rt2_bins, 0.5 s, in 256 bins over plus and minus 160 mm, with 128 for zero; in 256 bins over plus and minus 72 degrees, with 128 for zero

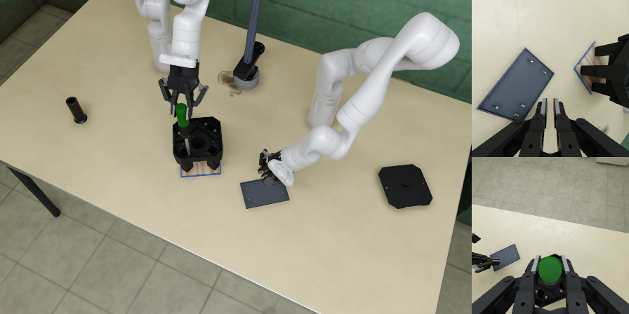R 459 8 1107, 51 11 -85, 21 -98 -1, 31. L 405 249 862, 1 -50 -87, -20 -85 49, 10. Camera 1017 433 1987, -47 -22 -85, -43 90 1

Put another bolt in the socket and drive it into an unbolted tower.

0 128 128 127 128 128 128 255 119 135 117 154 138 165 231
